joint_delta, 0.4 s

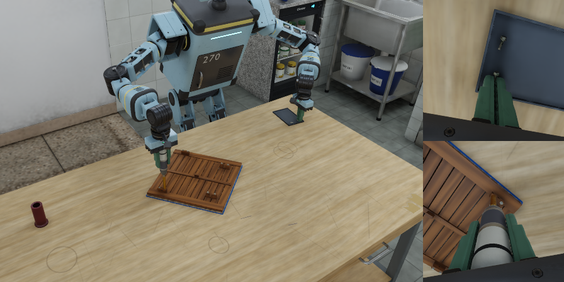R joints 81 68 -61 79 -101 89 8, 498 -529 168, 2 1 -100, 2 -100 -1, 31. L joints 55 64 -65 115 -121 77 -46, 366 328 15, 0 0 -100, -100 10 0, 2. Torso joints 461. Base. Camera 1628 -1097 1143, -67 47 -57, 56 83 3

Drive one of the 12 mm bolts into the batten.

R504495500495498508500470 L499500500500500499500498 B500500500
